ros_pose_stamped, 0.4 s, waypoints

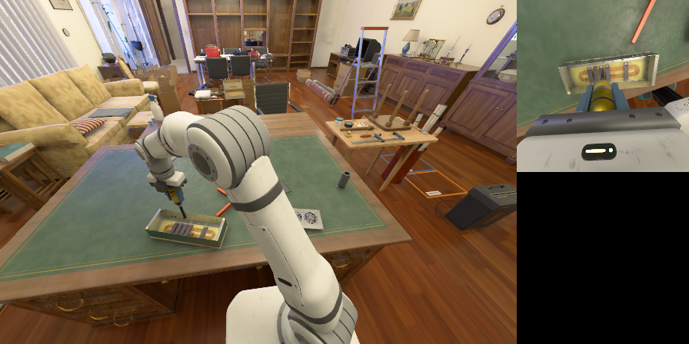R 466 398 203, 0 1 -100, -31 -95 -1, 33. Base. Camera 7 140 709, 74 -9 -66, -12 -99 0
pose: {position: {x: 0.4659, y: 0.3982, z: 0.2028}, orientation: {x: -0.987, y: 0.159, z: 0.001, w: 0.004}}
gripper: {position: 0.0326}
base: {forward: 0.0000, left: 0.0000, turn_left: 0.000}

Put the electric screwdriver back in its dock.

pose: {position: {x: 0.4889, y: 0.2831, z: 0.2241}, orientation: {x: -0.921, y: 0.390, z: 0.001, w: 0.003}}
gripper: {position: 0.0000}
base: {forward: -0.0001, left: 0.0000, turn_left: 0.000}
